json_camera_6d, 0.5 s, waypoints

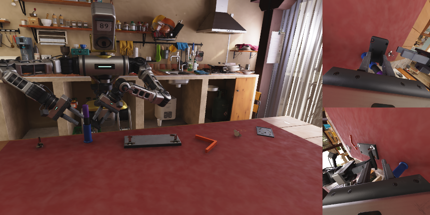R -391 55 942, 71 57 41, -66 74 12, 32. L -314 59 997, -59 81 5, -73 -50 -46, 30. Base. Camera 1274, 3 -96 -29
{"right": {"position": [-0.391, 0.055, 0.942], "rotation": [0.237, 0.354, -0.905, -0.661, 0.741, 0.117], "gripper": 0.032}, "left": {"position": [-0.314, 0.059, 0.997], "rotation": [0.348, 0.310, -0.885, -0.732, -0.500, -0.463], "gripper": 0.030}, "base": [0.000, 0.000, 0.000]}

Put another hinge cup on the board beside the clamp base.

{"right": {"position": [-0.491, 0.070, 0.965], "rotation": [-0.317, 0.554, -0.770, -0.836, 0.221, 0.502], "gripper": 0.032}, "left": {"position": [-0.228, 0.073, 1.035], "rotation": [0.794, 0.382, -0.473, -0.500, -0.034, -0.866], "gripper": 0.020}, "base": [0.000, 0.000, 0.000]}
